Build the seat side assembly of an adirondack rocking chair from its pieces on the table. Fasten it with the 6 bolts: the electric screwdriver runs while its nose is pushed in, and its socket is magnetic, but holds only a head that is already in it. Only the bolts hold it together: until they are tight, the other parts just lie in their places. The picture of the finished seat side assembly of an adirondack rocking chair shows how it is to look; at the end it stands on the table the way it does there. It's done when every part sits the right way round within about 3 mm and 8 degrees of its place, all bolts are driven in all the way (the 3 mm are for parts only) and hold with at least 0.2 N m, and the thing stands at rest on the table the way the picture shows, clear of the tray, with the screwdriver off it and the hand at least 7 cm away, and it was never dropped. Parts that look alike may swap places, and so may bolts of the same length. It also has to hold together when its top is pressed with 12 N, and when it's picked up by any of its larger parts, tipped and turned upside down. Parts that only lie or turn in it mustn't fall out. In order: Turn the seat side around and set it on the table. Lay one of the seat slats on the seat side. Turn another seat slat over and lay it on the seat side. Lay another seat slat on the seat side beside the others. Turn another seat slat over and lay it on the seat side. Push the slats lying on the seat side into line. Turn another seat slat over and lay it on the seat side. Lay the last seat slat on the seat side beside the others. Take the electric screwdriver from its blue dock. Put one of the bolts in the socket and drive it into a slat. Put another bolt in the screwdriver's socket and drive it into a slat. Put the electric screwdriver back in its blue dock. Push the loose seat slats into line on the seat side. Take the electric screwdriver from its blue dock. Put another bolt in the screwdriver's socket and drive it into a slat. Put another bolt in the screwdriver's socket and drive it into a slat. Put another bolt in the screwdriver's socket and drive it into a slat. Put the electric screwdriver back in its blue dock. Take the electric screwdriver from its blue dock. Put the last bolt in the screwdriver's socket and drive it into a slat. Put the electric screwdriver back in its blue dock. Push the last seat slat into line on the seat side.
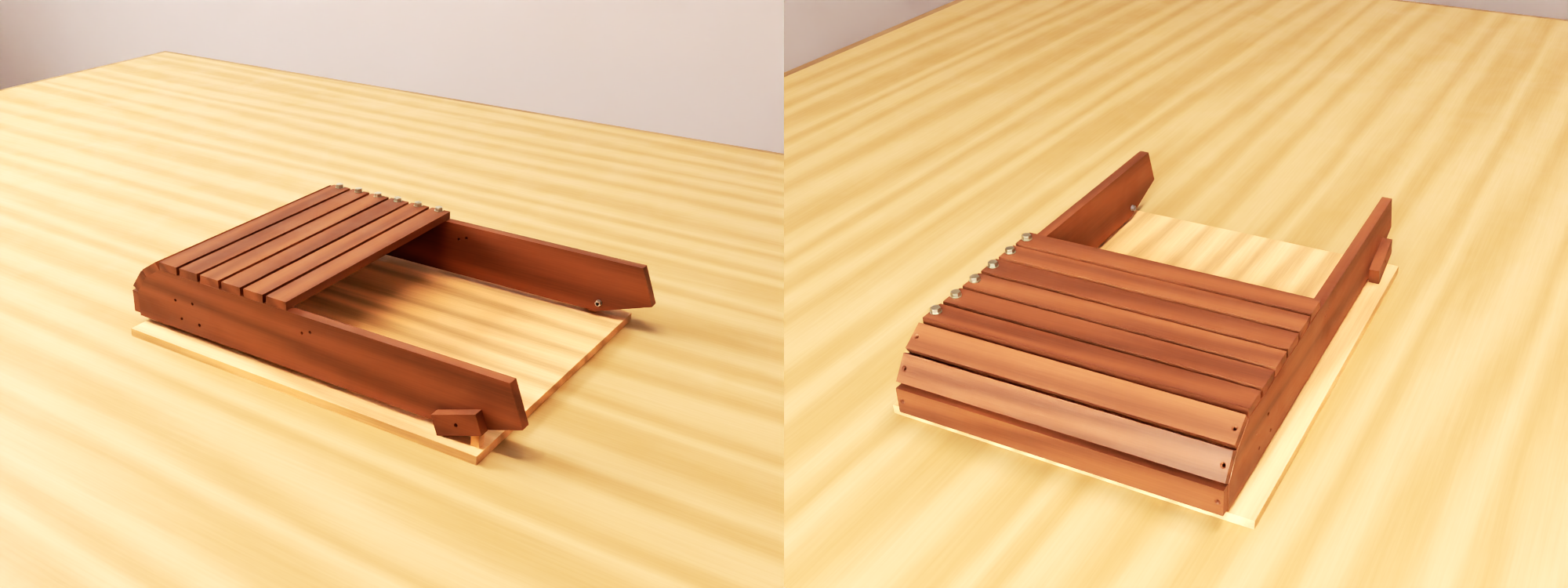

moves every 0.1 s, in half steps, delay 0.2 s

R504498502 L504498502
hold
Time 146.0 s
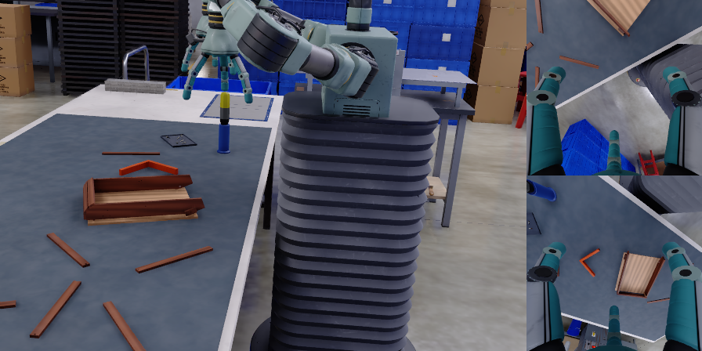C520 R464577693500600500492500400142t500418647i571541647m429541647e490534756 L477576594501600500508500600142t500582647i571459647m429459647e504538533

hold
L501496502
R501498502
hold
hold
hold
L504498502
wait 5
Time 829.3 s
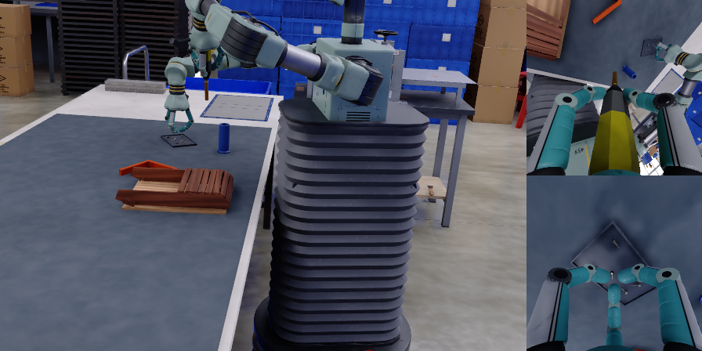C520 R424660802500600500573500431015t500485632i513507633m487508633e492584813 L460578694501587549418473550027t500522646i519490646m481490646e491545605

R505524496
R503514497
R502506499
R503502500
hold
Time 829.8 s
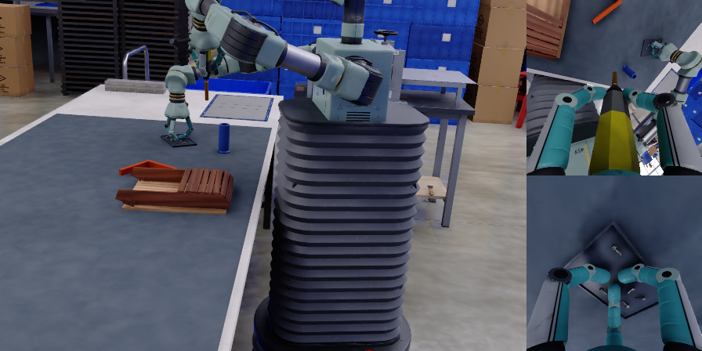C520 R424666801500600500573500432015t500485632i513507632m487508632e492587812 L460578694501587549418473550027t500522646i519490646m482490646e491545605

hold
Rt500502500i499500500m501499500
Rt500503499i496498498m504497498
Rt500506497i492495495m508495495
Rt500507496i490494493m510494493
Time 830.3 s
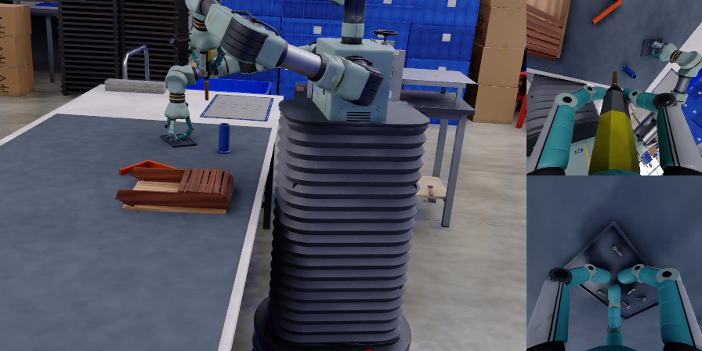C520 R424666801499600500573500432012t500486632i512507632m488507632e492588812 L460578694501587549418473550027t500522646i519490646m482490646e491545605

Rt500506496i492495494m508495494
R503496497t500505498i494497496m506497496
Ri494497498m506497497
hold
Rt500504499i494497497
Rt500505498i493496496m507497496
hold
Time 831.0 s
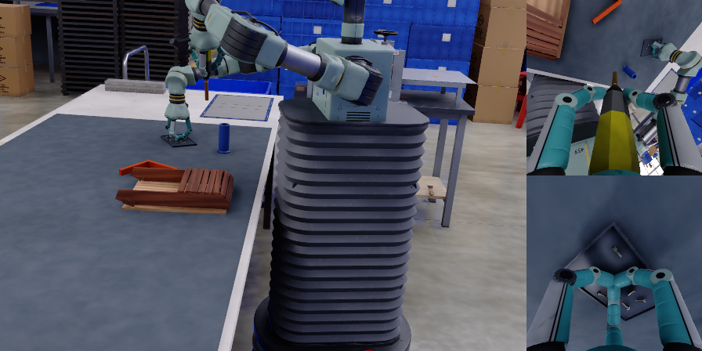C520 R424666802500600500573500432000t500492630i506503630m494503630e492588812 L460578694501587549418473550027t500522646i519490646m481490646e491545605

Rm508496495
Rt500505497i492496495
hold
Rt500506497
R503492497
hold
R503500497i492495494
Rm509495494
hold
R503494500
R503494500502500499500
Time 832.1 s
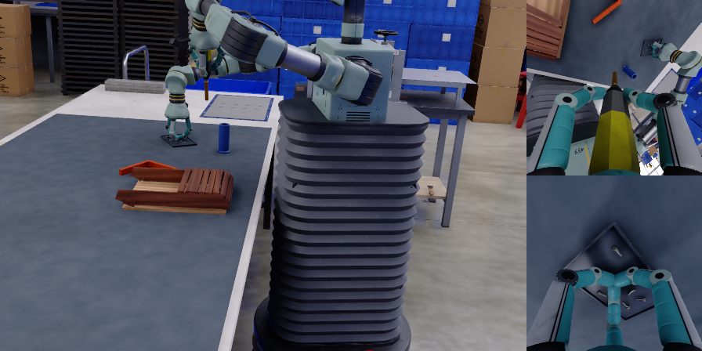C520 R424666801499600500573500432000t500493631i506503630m494503631e492588812 L460578694501587549418473550027t500522646i519490646m482490646e491545605

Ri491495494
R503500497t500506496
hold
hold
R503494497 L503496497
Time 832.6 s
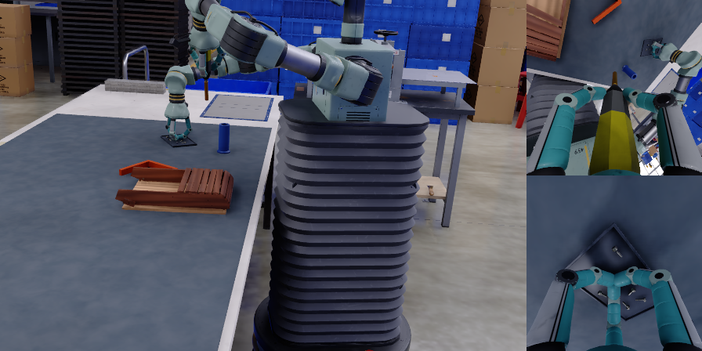C520 R424666802500600500573500432000t500493631i506503631m494503631e492588812 L460578694501587549418473550027t500522646i519490646m482490646e491545605

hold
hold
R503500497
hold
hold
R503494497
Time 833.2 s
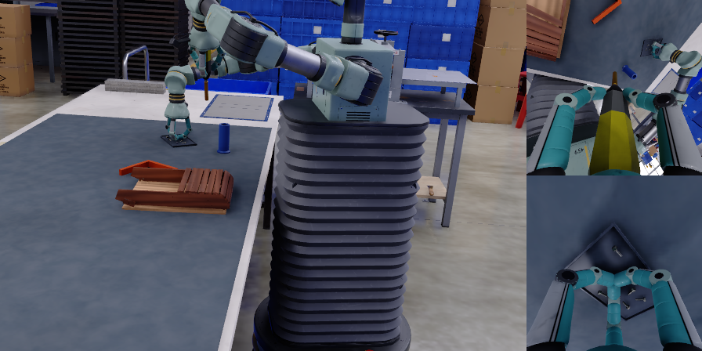C520 R424666802500600500573500432000t500493631i506503631m494503631e492588812 L460578694501587549418473550027t500522646i519490646m482490646e491545605

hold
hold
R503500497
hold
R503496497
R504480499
